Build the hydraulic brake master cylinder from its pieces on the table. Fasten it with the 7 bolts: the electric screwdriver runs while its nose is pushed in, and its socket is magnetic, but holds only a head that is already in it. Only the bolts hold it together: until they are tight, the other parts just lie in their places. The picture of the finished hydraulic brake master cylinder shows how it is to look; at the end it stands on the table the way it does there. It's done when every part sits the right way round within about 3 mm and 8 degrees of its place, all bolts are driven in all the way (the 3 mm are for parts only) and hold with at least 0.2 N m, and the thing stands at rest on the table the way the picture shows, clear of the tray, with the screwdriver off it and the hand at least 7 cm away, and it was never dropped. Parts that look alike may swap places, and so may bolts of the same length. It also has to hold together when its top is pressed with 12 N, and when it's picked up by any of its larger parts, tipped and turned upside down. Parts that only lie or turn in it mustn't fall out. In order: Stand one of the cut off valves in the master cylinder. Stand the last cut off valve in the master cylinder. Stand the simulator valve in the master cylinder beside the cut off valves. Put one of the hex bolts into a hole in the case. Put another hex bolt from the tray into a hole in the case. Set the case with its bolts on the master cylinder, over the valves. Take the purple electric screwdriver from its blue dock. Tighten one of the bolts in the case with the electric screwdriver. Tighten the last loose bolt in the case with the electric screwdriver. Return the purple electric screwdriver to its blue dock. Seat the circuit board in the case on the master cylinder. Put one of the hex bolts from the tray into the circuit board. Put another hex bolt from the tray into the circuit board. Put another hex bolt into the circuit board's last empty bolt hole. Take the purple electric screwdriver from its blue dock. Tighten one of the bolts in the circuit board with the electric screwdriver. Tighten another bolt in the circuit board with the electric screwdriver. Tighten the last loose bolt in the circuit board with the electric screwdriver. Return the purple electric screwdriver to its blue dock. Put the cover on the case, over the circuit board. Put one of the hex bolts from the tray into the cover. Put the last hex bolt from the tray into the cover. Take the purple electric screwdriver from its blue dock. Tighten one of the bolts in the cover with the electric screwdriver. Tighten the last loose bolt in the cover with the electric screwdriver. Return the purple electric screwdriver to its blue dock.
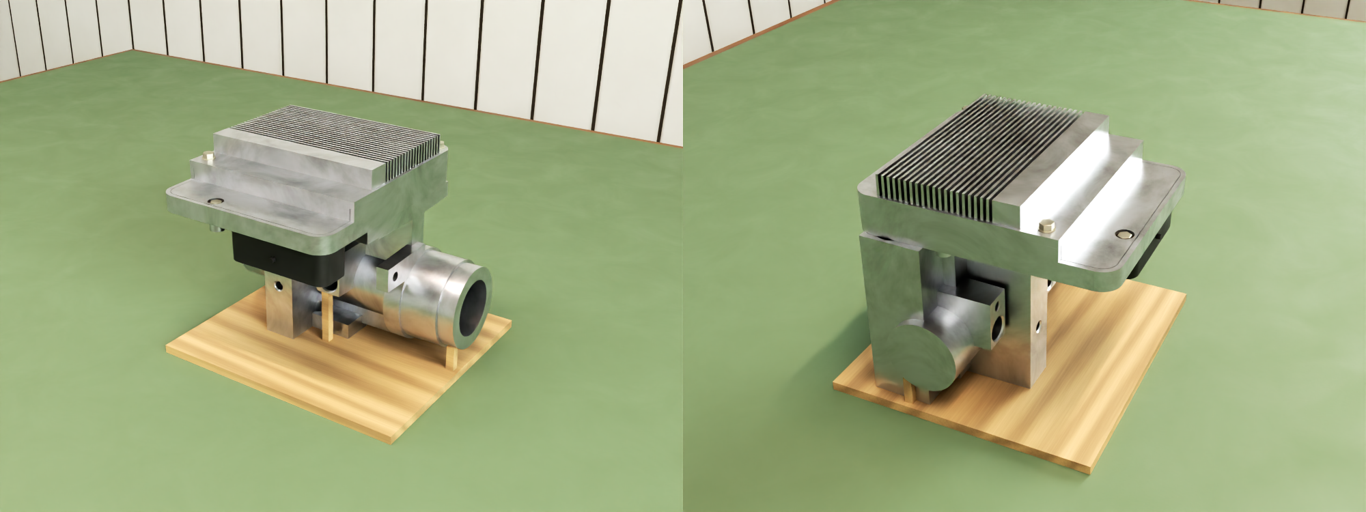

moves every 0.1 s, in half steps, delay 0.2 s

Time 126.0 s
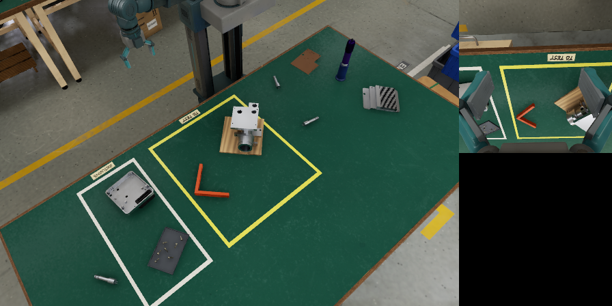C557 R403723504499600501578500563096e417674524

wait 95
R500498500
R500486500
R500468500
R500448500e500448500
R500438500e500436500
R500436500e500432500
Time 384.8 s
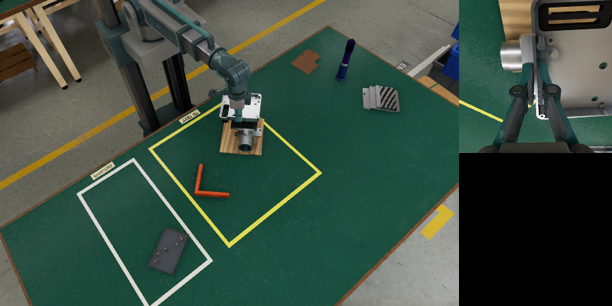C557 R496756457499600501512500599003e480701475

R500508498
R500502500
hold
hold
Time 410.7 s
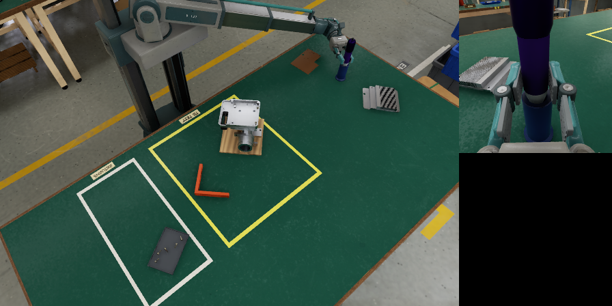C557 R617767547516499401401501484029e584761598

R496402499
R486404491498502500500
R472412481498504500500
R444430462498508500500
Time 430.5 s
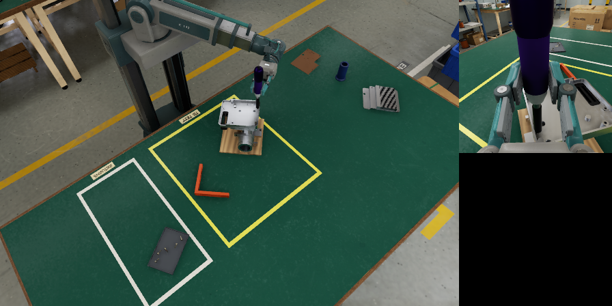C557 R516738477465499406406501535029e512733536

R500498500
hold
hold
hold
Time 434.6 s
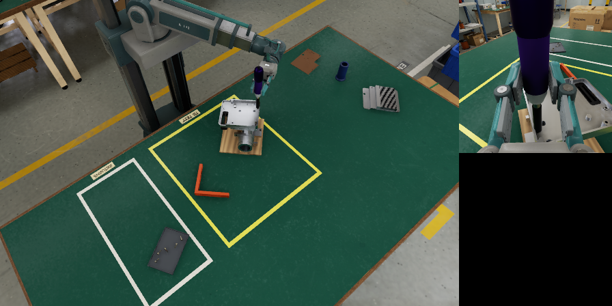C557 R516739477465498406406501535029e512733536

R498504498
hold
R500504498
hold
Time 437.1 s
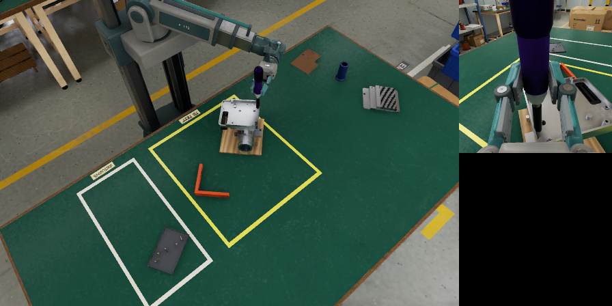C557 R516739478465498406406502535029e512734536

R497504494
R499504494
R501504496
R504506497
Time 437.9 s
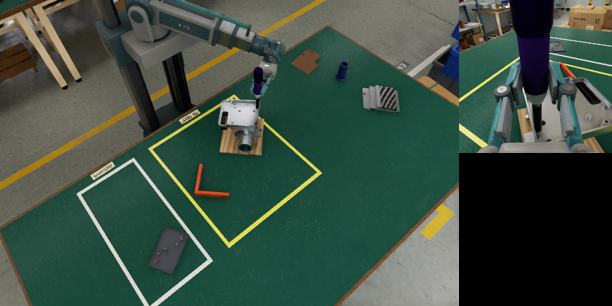C557 R515739477465499406406501535029e512734536

R501504504
R500504502
R500504500
hold
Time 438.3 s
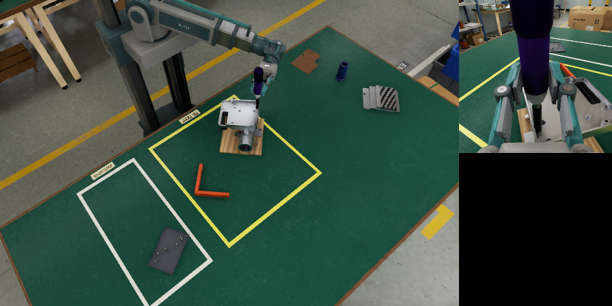C557 R516739477465498406406500535029e512734536

hold
hold
hold
hold
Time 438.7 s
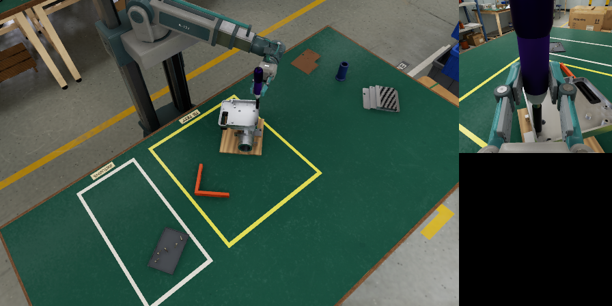C557 R516740477465498406406501535029e512734536

hold
hold
hold
R502500500
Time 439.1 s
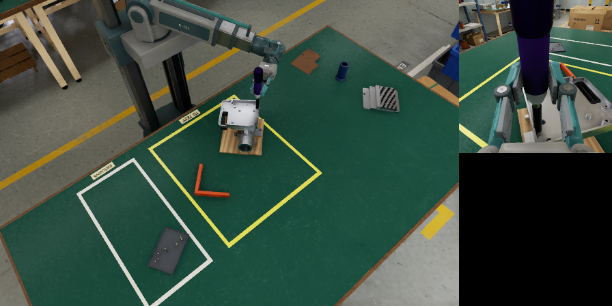C557 R516740477465498406406501535029e512734536

hold
hold
R502502502
hold
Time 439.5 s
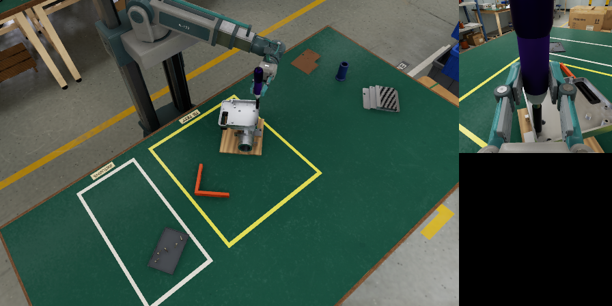C557 R516739477465498406406501535029e512734536

hold
hold
R502500500
hold
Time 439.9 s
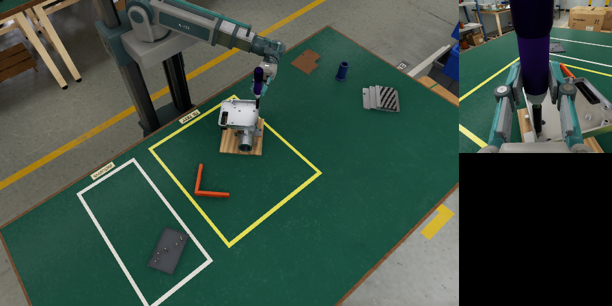C557 R516739477465498406406500535029e512734536

R500500500
hold
hold
hold
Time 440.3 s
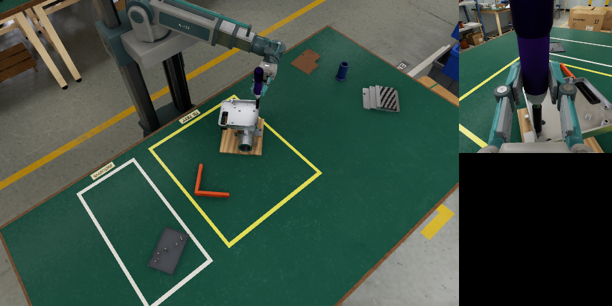C557 R516739477465498406406500535029e512734536

hold
hold
hold
hold
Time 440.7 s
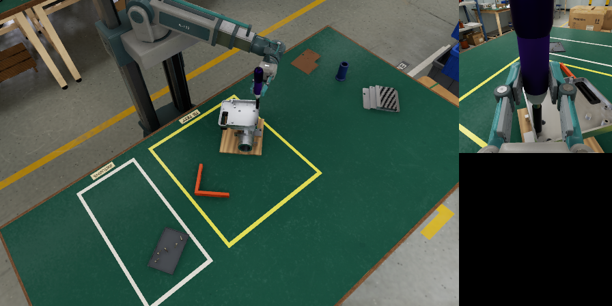C557 R516739477465498406406500535029e512734536

R500504500
R498506500
hold
R500506500
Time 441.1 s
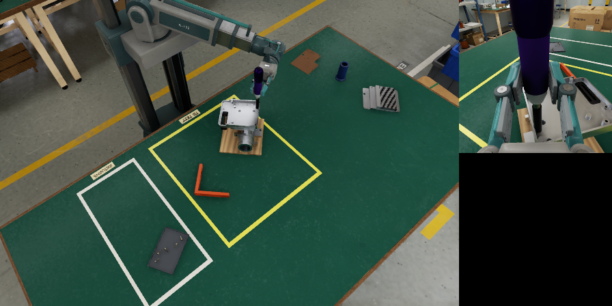C557 R516739477465498406406500535029e512734536

R500506500
R500508500
hold
hold
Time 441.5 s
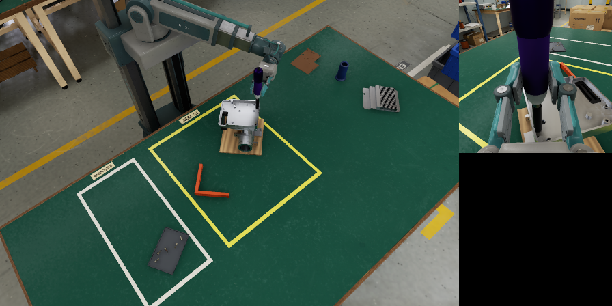C557 R515740477465498406406501535029e512734536

R500506500
R500506500
R500508500
hold
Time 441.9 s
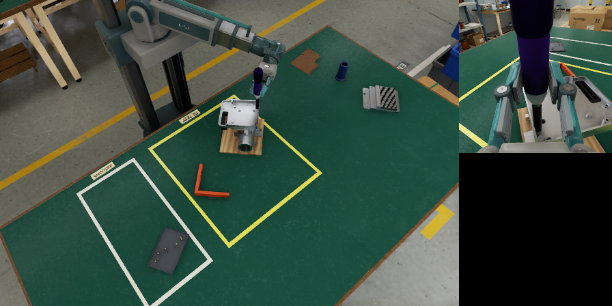C557 R515740477465498406406501535029e512735536

hold
hold
R500508500
hold
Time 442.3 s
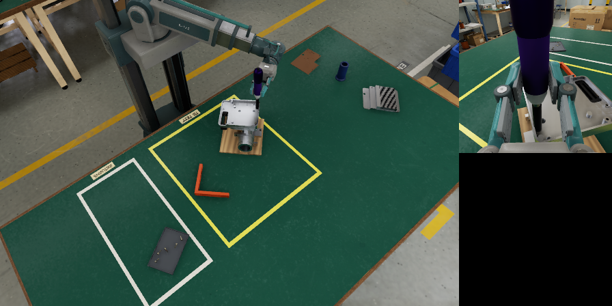C557 R515740477465498406406501535029e512735536

hold
hold
R500506500
R500508500
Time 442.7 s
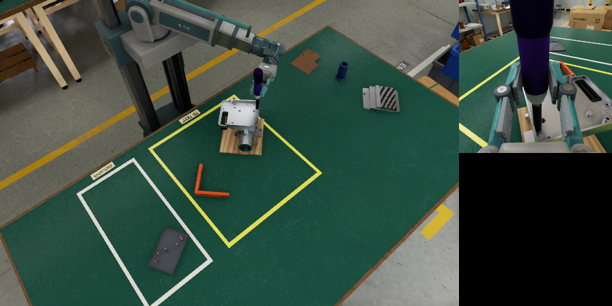C557 R515741477465498406406501535029e512735536

hold
hold
hold
hold
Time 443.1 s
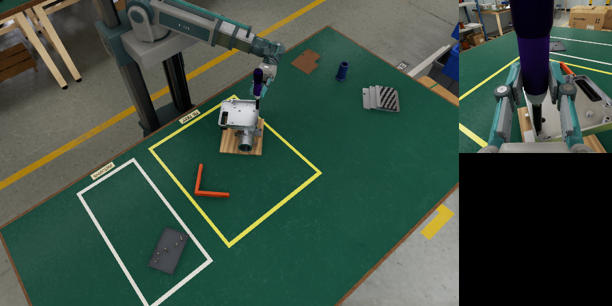C557 R515741477465498406406501535029e512735536

R500508500
hold
hold
hold
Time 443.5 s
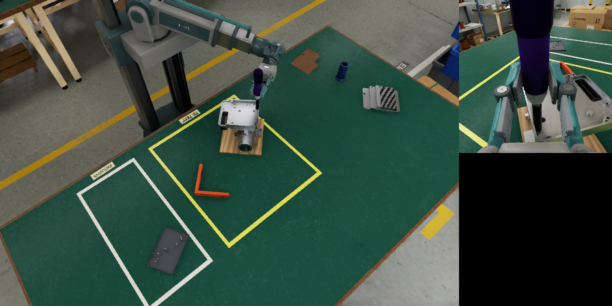C557 R515741477465498406406501535029e512736536

hold
R500508500
hold
hold
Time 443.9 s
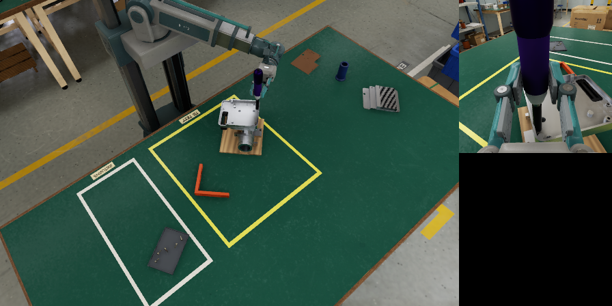C557 R515742477466498406406501534028e511736536

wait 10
R500506500
R500502500
R500496500
R498492502
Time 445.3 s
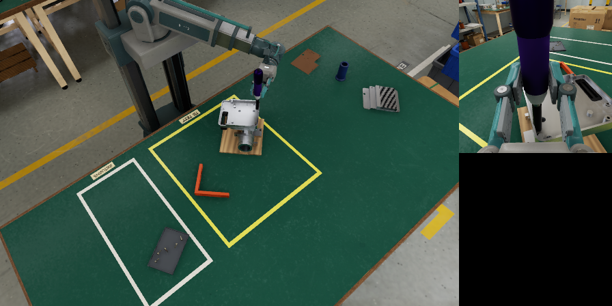C557 R515742477465498406406501535028e512736536

R500486502
R500480502
R496468503
R493456505
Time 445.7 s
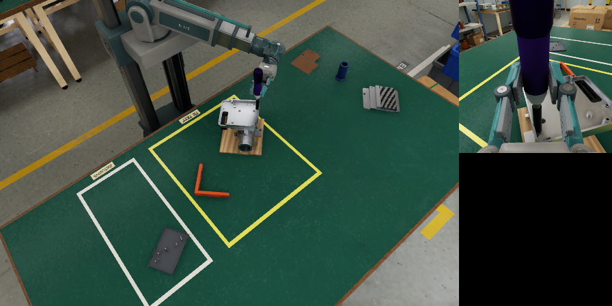C557 R515741477465498406406501535028e512735536

R489464506
R487482507
R487498507
hold
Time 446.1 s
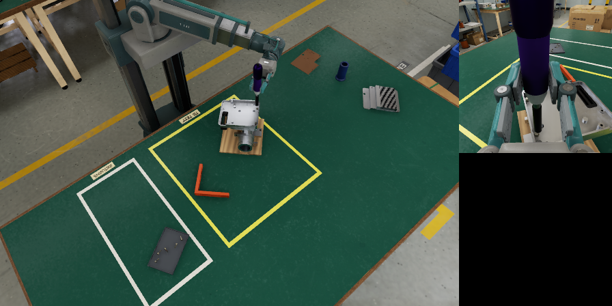C557 R515735478465499406406501535029e511730537

hold
hold
hold
hold
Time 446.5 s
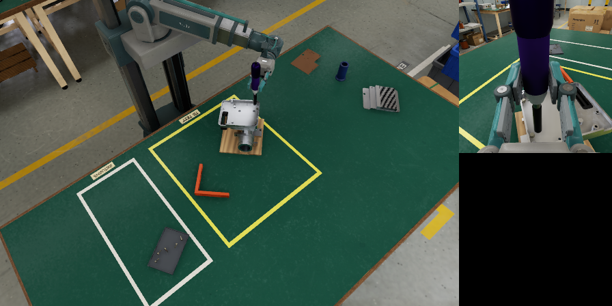C557 R513735479465499406406501535028e509730537

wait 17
R502500500
R504500499
R506500497
R506500497
R507500495
R509502494
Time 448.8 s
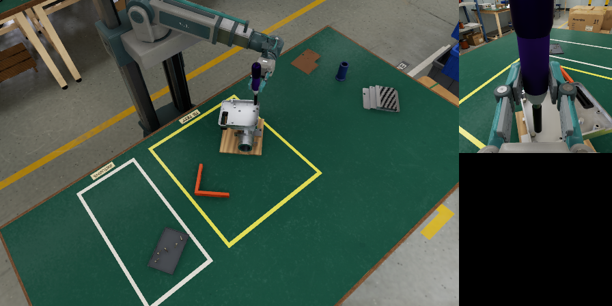C557 R514735478465499406406501535028e510730537

R509504494
R507508496
R504510497
R502512500
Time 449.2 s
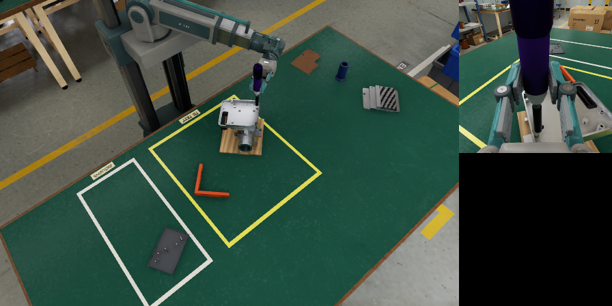C557 R515736477465499406406501535028e511730536

R500510500
R500508500
R500506500
R500504500
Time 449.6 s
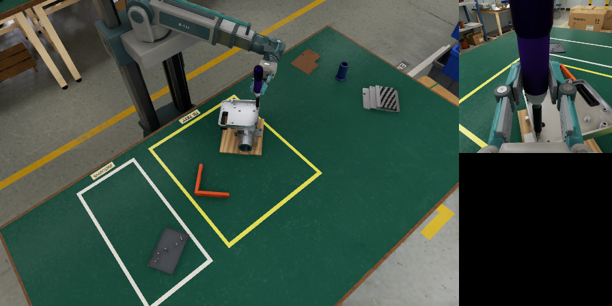C557 R515738477465499406406501535028e511732536

R500504502
R498504502
hold
R500504500
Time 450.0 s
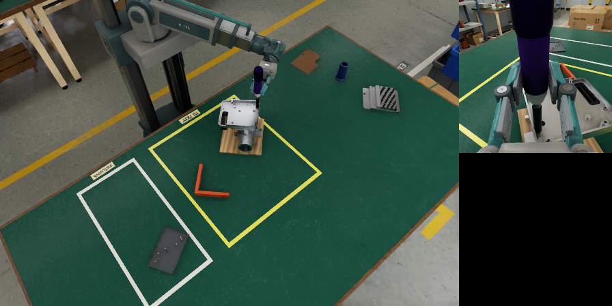C557 R516739477465499406406501535028e512733536

R500502500
hold
hold
hold
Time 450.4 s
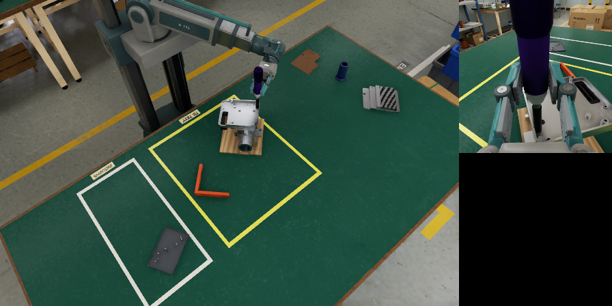C557 R515739477465499406406501535028e512733536

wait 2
R500500500
R500504500
R500508500
R500510502
R498512502
R500512500
R500508500
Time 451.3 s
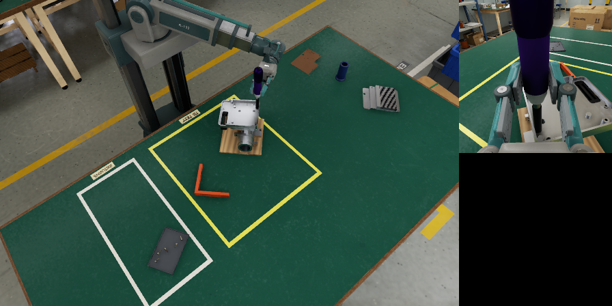C557 R515740477465499406406501535028e512734536

hold
R500506500
R498506500
hold
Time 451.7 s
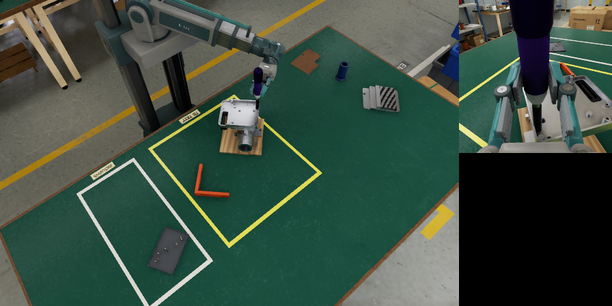C557 R515741478465498406406502535029e512735536

R498506502
R500506502
R498508502
hold
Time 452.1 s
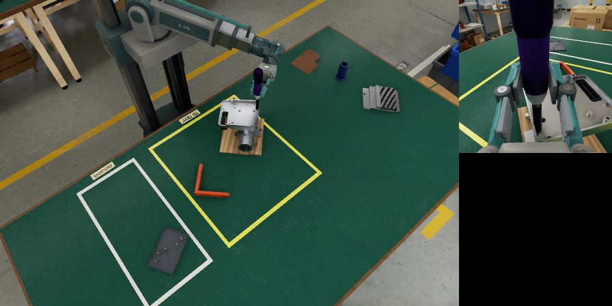C557 R515741477466498406406501534028e511735536

hold
R500506500
R500508500
hold
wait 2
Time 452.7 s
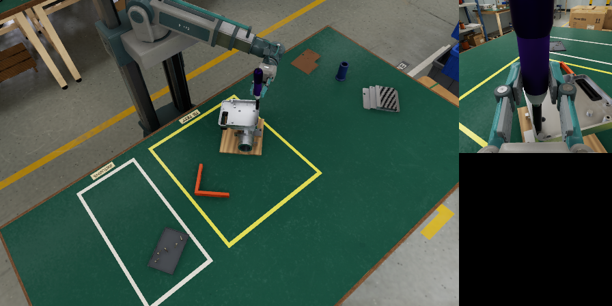C557 R515742477465498406406501535028e512736536

hold
R500508500
hold
hold
hold
hold
hold
hold
R500510500
hold
R500508500
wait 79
R498504500
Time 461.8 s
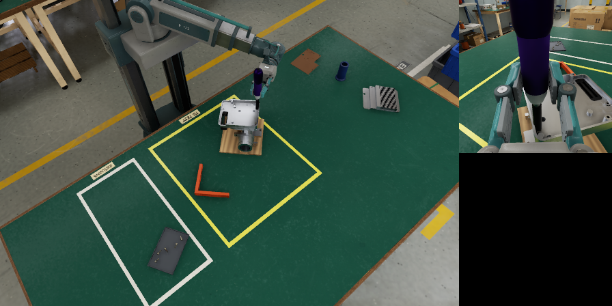C557 R515742477465498406406501535028e512736536

R498500500
R498492500
R498486502
R498474500
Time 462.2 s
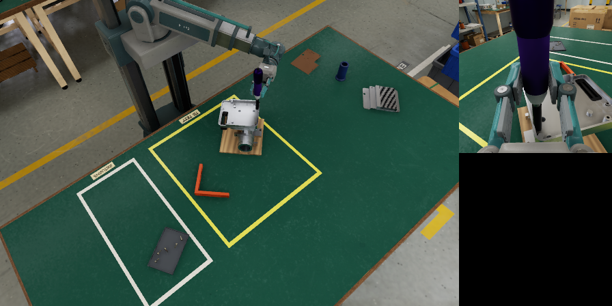C557 R515741477465498406406502535028e512736536

R498458500
R492448479
R486452450
R478472421
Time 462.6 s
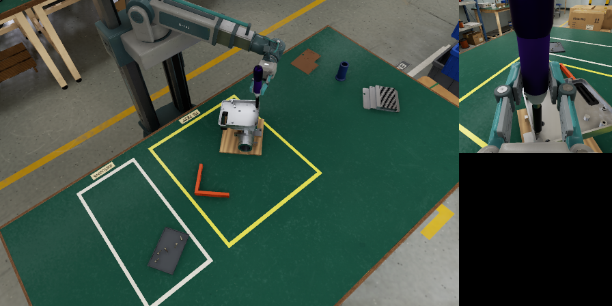C557 R515738477465499406406501535028e511732536

R476492407
R478508419
R484520440
R492518467
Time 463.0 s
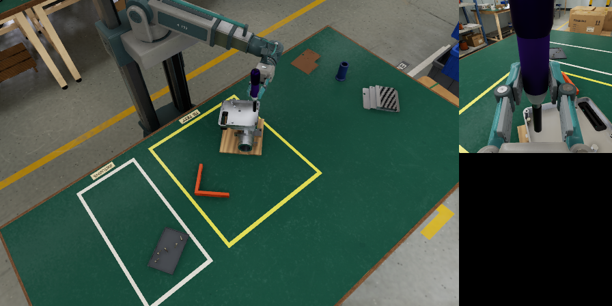C557 R512732465465499406406501535028e509728528

hold
hold
hold
hold
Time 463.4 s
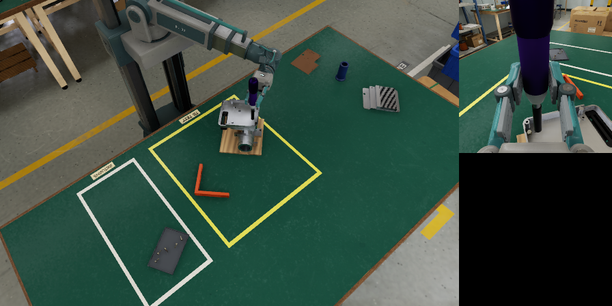C557 R510735460465499406406501535028e507730522

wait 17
R502500498
R506500497
R507500495
R507500496
R507498495
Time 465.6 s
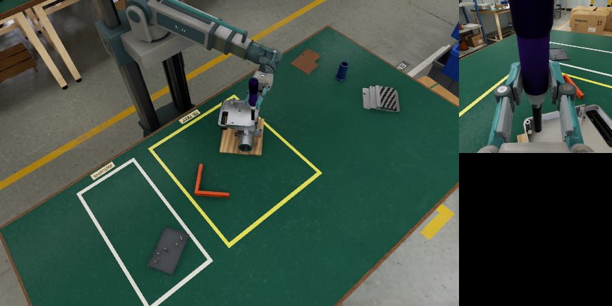C557 R511735459465499406406501535028e508730521

R509498494
R511500492
R513500491502500500500
R511504492
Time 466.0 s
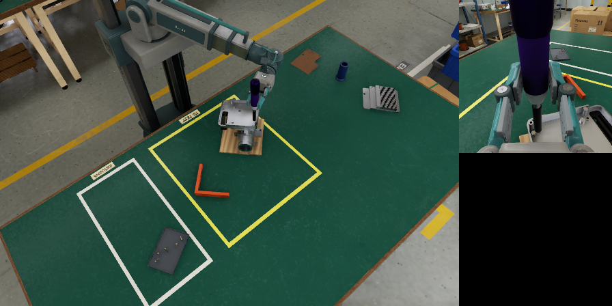C557 R512735458465499406406501535028e509730521

R507506495
R504510497
R502510500
R500510502
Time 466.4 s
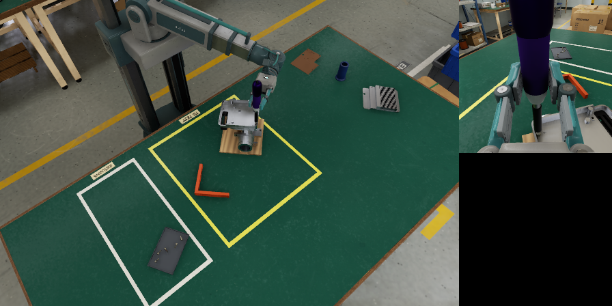C557 R514736457465500406406501535028e511730519

R500510502
R500498500
hold
hold
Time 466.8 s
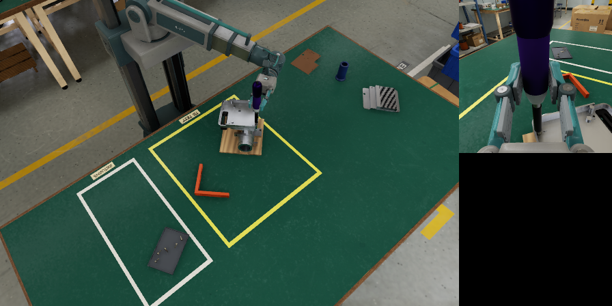C557 R514737457465499406406501535028e511732519

hold
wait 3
R500502500500502500500
R500504500
R500506500
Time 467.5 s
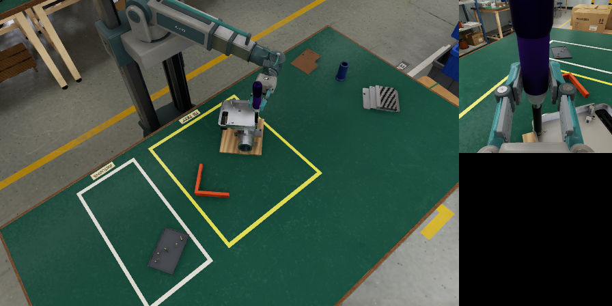C557 R514737457465500406406501535028e511731519

R500508500
hold
R500506502
hold
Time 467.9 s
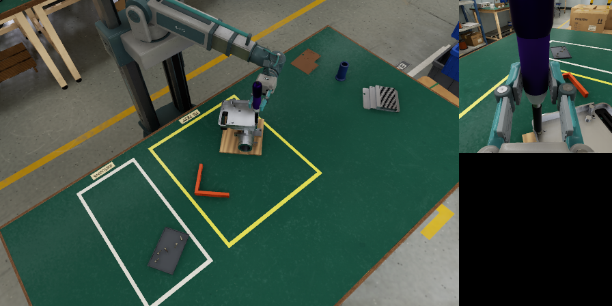C557 R514737457464500407407501536028e511732519

hold
R498504500
R498502498
R499504496
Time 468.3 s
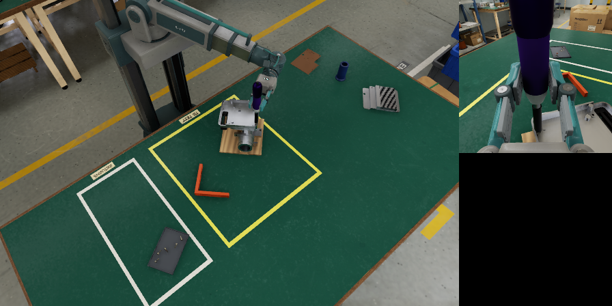C557 R514738457464500407407500536028e511732519

hold
hold
R502504500
hold
hold
